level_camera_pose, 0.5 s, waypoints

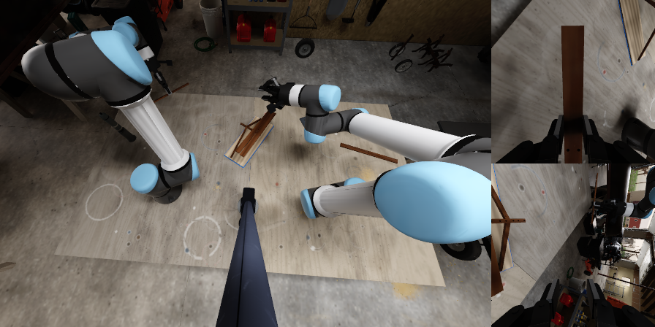R 82 538 540, -66 50 57, -41 -87 28, 36. L -418 663 695, 32 87 -37, 44 -48 -76, 23. Camera 839, 0 93 37, 100 0 0
R521634385434550557459413528036 L396666424532587463544452424023

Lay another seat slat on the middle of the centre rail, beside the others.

R512625390422501563499400500036 L426650416556559442533420451015
